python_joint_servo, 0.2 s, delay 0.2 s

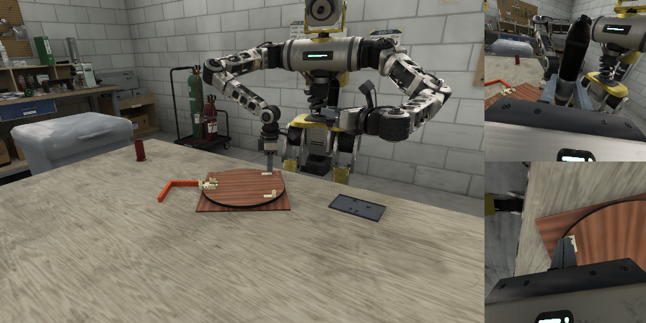R joints 83 27 -120 109 -108 63 149, 343 -96 41, -1 -2 -100, 88 48 -2, 0. L joints 62 36 -63 58 -26 106 -96, 439 139 298, -56 -83 0, -83 56 -3, 30. Torso joints 444. Base. Camera 1280 328 481, -80 -47 -37, -49 87 -4
right.servo_j([1.442, 0.472, -2.087, 1.896, -1.881, 1.095, 2.608])
right.gripper.move(0.000)
left.servo_j([1.081, 0.625, -1.096, 1.018, -0.445, 1.854, -1.672])
left.gripper.move(0.030)
torso.move(0.444)
base.move(0.000, 0.000, 0.000)

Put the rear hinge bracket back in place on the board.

right.servo_j([1.433, 0.472, -2.091, 1.888, -1.889, 1.088, 2.605])
left.servo_j([1.082, 0.623, -1.096, 1.016, -0.444, 1.855, -1.671])
left.gripper.move(0.021)
